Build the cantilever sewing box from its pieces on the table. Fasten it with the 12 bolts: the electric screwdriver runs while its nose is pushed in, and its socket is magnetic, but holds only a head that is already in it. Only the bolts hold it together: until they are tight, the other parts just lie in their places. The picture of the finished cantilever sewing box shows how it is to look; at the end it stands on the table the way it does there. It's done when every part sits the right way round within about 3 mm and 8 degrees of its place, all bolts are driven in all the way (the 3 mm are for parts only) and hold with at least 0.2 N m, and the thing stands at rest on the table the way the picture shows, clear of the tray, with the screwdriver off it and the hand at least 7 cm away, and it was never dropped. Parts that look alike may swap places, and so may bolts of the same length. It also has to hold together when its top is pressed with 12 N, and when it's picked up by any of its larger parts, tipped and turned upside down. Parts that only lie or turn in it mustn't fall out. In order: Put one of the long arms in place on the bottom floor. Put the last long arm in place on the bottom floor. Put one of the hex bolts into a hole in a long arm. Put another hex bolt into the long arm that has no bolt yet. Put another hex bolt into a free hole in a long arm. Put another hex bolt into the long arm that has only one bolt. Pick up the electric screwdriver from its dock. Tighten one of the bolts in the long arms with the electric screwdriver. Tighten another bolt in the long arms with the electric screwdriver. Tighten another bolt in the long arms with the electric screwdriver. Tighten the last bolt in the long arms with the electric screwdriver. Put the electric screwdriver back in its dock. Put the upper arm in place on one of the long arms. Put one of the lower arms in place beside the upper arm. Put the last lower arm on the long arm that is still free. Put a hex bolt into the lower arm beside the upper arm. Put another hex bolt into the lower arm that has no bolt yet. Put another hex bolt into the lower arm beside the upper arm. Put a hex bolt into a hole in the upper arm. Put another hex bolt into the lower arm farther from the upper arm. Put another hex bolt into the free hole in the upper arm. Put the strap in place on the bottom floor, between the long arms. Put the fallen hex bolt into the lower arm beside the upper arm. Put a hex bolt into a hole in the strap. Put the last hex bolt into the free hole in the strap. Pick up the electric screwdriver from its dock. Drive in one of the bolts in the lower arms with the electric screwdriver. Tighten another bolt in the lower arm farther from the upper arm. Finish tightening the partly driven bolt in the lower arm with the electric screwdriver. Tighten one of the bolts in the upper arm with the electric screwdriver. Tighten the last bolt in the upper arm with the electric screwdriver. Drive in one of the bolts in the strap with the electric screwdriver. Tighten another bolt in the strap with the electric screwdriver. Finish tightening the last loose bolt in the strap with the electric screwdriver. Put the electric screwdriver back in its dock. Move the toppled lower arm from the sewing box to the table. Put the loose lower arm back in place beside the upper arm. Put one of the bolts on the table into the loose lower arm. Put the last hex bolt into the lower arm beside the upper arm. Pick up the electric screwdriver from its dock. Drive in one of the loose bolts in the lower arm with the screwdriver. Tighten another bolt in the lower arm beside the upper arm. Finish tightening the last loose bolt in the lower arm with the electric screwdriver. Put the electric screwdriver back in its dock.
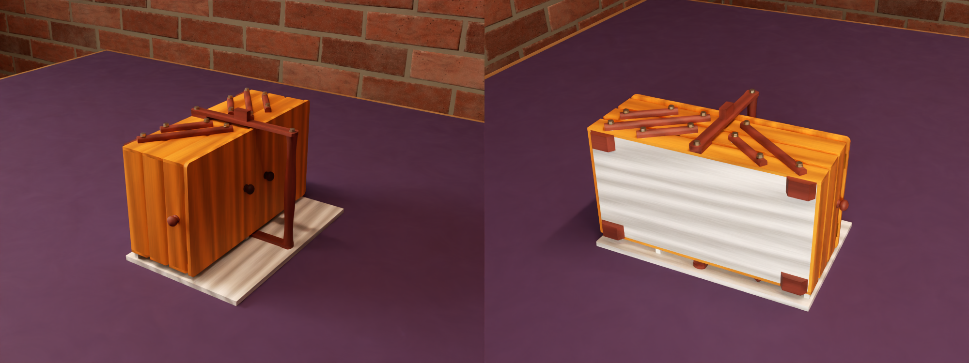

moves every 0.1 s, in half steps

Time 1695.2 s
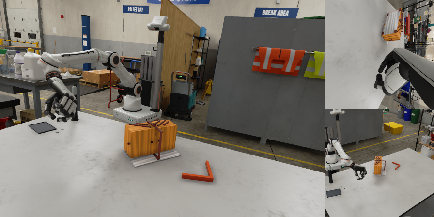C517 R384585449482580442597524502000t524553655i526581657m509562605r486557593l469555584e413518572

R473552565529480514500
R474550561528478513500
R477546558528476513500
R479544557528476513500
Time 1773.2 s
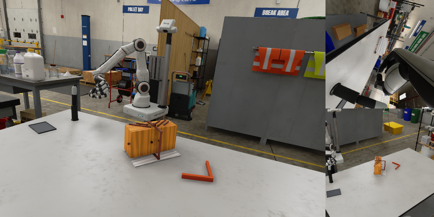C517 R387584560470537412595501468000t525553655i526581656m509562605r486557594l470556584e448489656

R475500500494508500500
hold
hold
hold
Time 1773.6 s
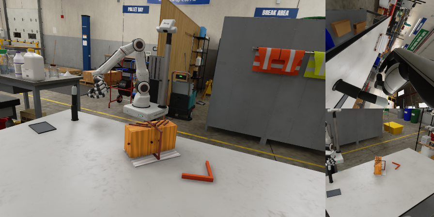C517 R385584560468535412594500466000t525553655i526581656m509562605r486557594l470556584e446490656

hold
hold
Rt503501501i500501500m500500501
Rt527512502i500505499m499503509r500501504l500500501
Rt554532494i501519498m498511524r499505518l499501509
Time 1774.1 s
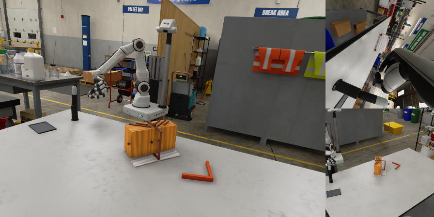C517 R385584560468535412594500466000t541559657i526584656m509563611r486557596l470556585e446490656

Rt562553478i506529494m497536543r497523541l494509524
Rt542565460i506525494m498550540r496542547l487528538
Rt514554460m500542525r497541534l490534533
Rt498531476i502506498r499526514l491530519
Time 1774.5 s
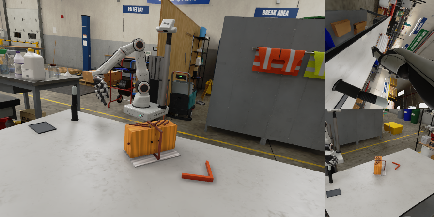C517 R385584560468536412594500466000t596629616i532612649m507613656r482599647l459586626e446490656

Rt495511492m501510503r499515505l493514506
Rt497503499r499510502l496508502
Rt498500502m500503501l498503501
Rt499501500r500503500
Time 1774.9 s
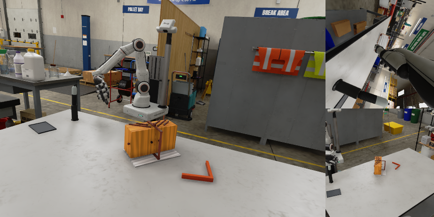C517 R385584560468535412594500466000t591635614i532614649m507619658r481611650l455597629e446490656

hold
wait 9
R499500496
R495500480
R489500464
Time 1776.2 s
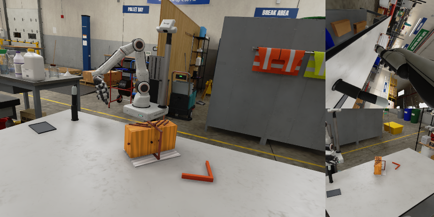C517 R385584558468535412594500466000t591636613i532614649m507619658r481611650l455597629e445490655

R480500456
R471500453
R456500454
R445500457
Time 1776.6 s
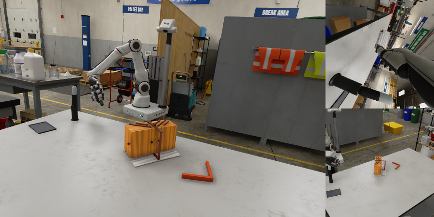C517 R378584548468536412594500466000t591636613i532614649m507619658r481611650l455597629e438492650

R439498457
R438496459
R440496462
R444498467
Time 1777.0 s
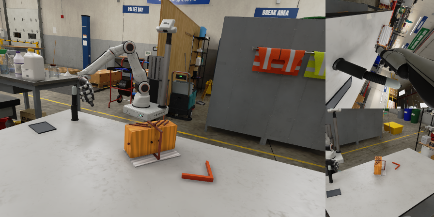C517 R365584539469536412594500466000t591636613i532614649m507619658r481611650l455597629e427497644

R450498471
R456498478
R465498485
R473498491
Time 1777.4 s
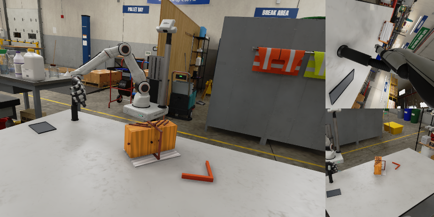C517 R355584533469536412594500466000t591636613i532614649m507619658r481611650l455597629e419501640

R480498497
R485498500i500483491m500482490r501482491l502487492
Ri500482490m500480489r501480489l502485490
Ri499482489m500481488r501481488l502486490
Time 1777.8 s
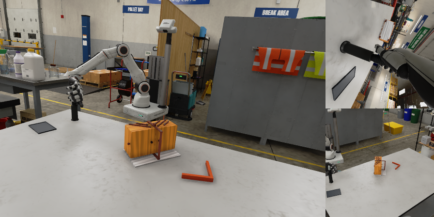C517 R351585532468536412594500466000t591636613i533600641m507604650r482596642l457586623e417503639

R502496499i499485487m500483486r501485486l501489488
Ri499487487m500485485r501487485l501490488
R502498499i500489486m500487485r500489485l501492487
Ri500492486m500490484r500491485l500494487
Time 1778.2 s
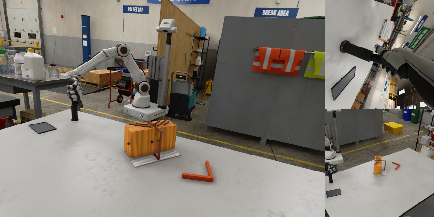C517 R351584532468535412594500466000t591636613i531583626m507585632r483579624l458573607e417503639

R502498499i500502502m500491484r500491484l500494487
Rm500491483r500501503l500494487
R503498503i499505506m500491483l501494487
R502498501i500499499m500493486r500503506l500496489
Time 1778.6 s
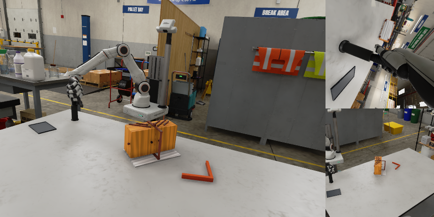C517 R352584531468535412594500466000t591636613i532585627m507573611r483575620l458565590e417503639

R502498499i500499498m500500501l500500501
R502498499t497501500i500498498m500501500r500499498l500500501
R502496499t495503499i500498497m500500499r500499498l500500501
R502498499t493503499i500497496m500500498r500498497l500501500
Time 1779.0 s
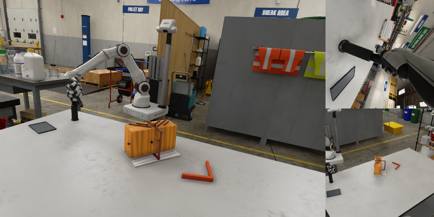C517 R352584531468535412594500466000t589637613i532583625m507571608r483576619l459564588e417503638

R502498499t493503499i500497496m500500498r500498497l500500499
R504498499t494503499i500497496m500500498r500498497
Rt495502499m500499497r500499497
R502498499t496502499i500498497m500499497r500499497l500500499
